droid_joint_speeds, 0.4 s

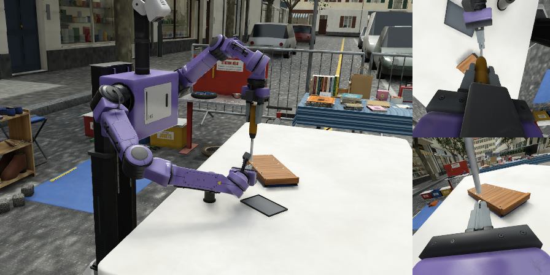R joints 52 29 112 67 131 73 -121, 539 12 850, -13 99 -7, 99 13 0, 2. L joints 134 4 50 70 -7 -96 -27, 541 21 1047, 0 0 -100, -98 19 0, 30. Torso joints 686. Base. Camera 1028 -1365 1392, -42 86 -28, 89 45 3

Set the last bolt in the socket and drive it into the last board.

[0.00, 0.00, 0.00, 0.00, 0.00, 0.00, 0.00, 1.00, -0.02, 0.01, -0.02, 0.08, -0.06, 0.10, -0.01, 1.00, 0.000, 0.000, 0.000, 0.000]
